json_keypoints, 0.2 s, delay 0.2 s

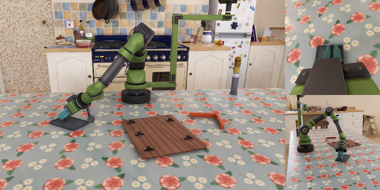R 264 -346 21, -35 -72 -60, -90 44 0, 12. Camera 1259 -83 433, -95 9 -31, 9 100 1
{"arm": {"points": [305.5, -259.6, 93.8, 278.1, -352.7, 21.4, 249.1, -338.6, 21.4]}}

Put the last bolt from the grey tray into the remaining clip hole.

{"arm": {"points": [305.5, -259.6, 93.8, 272.7, -350.0, 21.4, 254.6, -341.2, 21.4]}}
